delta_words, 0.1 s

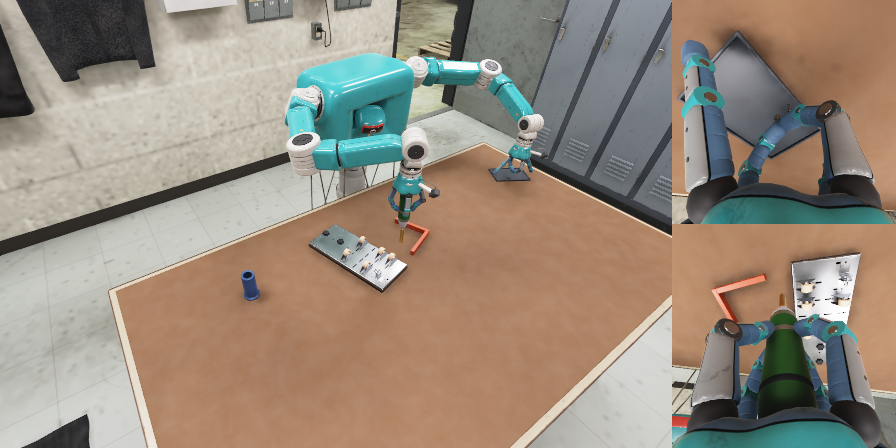R 201 678 875, 1 100 6, -100 0 6, 28, tips 0 -21 121, 22 0 122, 0 20 123, -19 0 122. L 746 860 1355, -4 100 -6, 17 -5 -98, 0, tips 0 5 111, 85 0 118, 0 -6 111, -84 0 118. Base. Camera 895, 0 65 76, 100 0 0

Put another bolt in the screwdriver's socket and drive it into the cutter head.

R right 17 up 7 away 22 tipaway 6 cw 10 tipright 3 close 15t500530480i457498462m502457462r541498464 L left 42 up 6 near 20 tipnear 5 cw 19 tipleft 1t500494495i500500500m500510493r498500499 B500500500
